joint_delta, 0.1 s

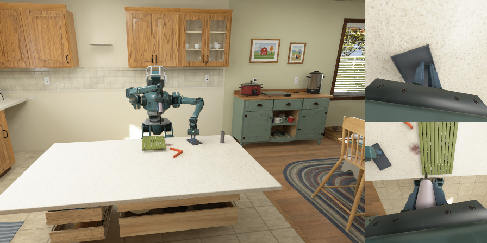R joints 115 8 -85 77 -67 103 -118, 438 18 1078, 0 0 -100, 17 -99 0, 33. L joints 97 42 -119 73 -77 68 -164, 548 310 781, 0 0 -100, -20 -98 0, 11. Torso joints 306. Base. Camera 2499 -86 1568, -95 14 -29, 15 99 0

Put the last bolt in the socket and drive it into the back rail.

R501500501499501501499468 L499500500499500499500500
